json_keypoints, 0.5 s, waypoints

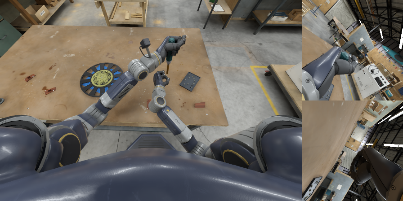R 506 -98 860, 66 -72 -21, 74 67 0, 0, tips 18 41 106, 19 54 107, 7 45 63, -10 43 56, -22 42 51. L 500 -153 1071, -1 -100 5, -99 0 -10, 0, tips 34 -65 102, 20 -40 66, 6 -39 66, -10 -33 63, -22 -32 59. Base. Head 0 64. Camera 96 0 1350, 44 0 -90, 0 -100 0
{"right": {"points": [427.3, -11.1, 885.1, 499.1, -104.4, 859.5, 513.9, -90.9, 859.6], "thumb": [18.0, 41.4, 105.7], "index": [19.1, 53.8, 107.3], "middle": [6.6, 44.9, 62.6], "ring": [-9.8, 42.7, 55.8], "little": [-22.2, 41.5, 50.8]}, "left": {"points": [500.7, -32.8, 1065.0, 490.1, -152.7, 1070.0, 510.0, -152.7, 1072.1], "thumb": [34.5, -65.5, 101.5], "index": [20.3, -40.1, 66.0], "middle": [5.6, -38.8, 66.3], "ring": [-9.8, -32.9, 62.5], "little": [-22.0, -31.8, 59.5]}, "base": [0.0, 0.0, 0.000], "head": [0.001, 1.111]}

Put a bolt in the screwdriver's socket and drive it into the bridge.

{"right": {"points": [427.1, -11.5, 885.1, 498.9, -104.7, 859.6, 513.6, -91.2, 859.6], "thumb": [20.0, 53.4, 98.7], "index": [22.0, 40.6, 98.0], "middle": [6.5, 44.9, 62.6], "ring": [-9.9, 42.9, 55.6], "little": [-21.8, 41.5, 50.6]}, "left": {"points": [495.6, -33.0, 1064.3, 493.3, -153.4, 1068.2, 513.2, -152.0, 1070.3], "thumb": [33.5, -69.2, 98.9], "index": [21.1, -46.8, 56.0], "middle": [4.7, -44.8, 56.3], "ring": [-9.9, -41.2, 54.8], "little": [-22.0, -41.8, 47.5]}, "head": [-0.001, 1.110]}
